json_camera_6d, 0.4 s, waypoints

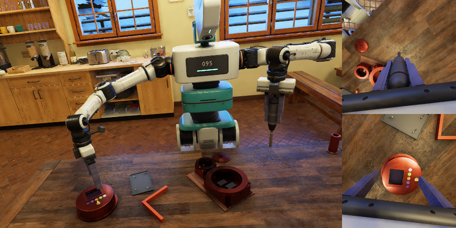R -318 271 958, 16 92 35, 51 22 -83, 114. L 416 19 931, 10 91 40, 84 14 -52, 36. Base. Camera 718, -10 -91 -40
{"right": {"position": [-0.318, 0.271, 0.958], "rotation": [0.844, -0.310, 0.438, 0.512, 0.221, -0.830], "gripper": 0.114}, "left": {"position": [0.416, 0.019, 0.931], "rotation": [0.530, -0.384, 0.756, 0.842, 0.137, -0.521], "gripper": 0.036}, "base": [0.000, 0.000, 0.000]}

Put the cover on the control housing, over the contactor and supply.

{"right": {"position": [-0.331, 0.274, 0.955], "rotation": [0.838, -0.284, 0.465, 0.531, 0.237, -0.813], "gripper": 0.114}, "left": {"position": [0.415, 0.018, 0.931], "rotation": [0.531, -0.383, 0.756, 0.842, 0.138, -0.521], "gripper": 0.000}, "base": [0.000, 0.000, 0.000]}
